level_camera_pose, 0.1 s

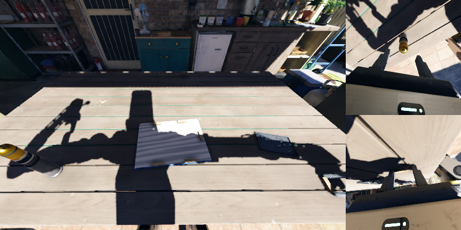R 566 464 96, -69 71 15, -21 0 -98, 46. L -457 238 145, 0 100 0, 71 0 -70, 68. Base. Head 1 47. Camera 479, 0 73 68, 100 0 0
R641616274431571515479500402046 L386560286500600500571500430068 B500500500 E500500

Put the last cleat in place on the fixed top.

R641611274431571515479500402037 L386559286
